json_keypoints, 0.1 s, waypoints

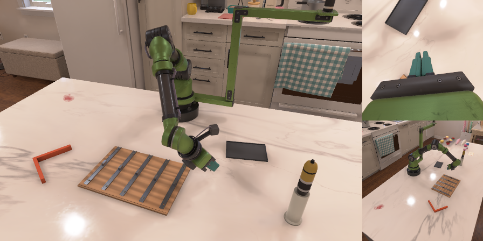R 358 236 53, -49 41 -77, 65 76 0, 6. Camera 988 351 632, -79 -28 -54, -33 95 -1
{"arm": {"points": [417.0, 186.1, 144.9, 349.3, 225.7, 53.2, 366.2, 245.6, 53.0]}}

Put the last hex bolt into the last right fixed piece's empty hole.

{"arm": {"points": [436.1, 156.8, 137.3, 372.5, 214.2, 52.7, 387.9, 227.5, 52.5]}}
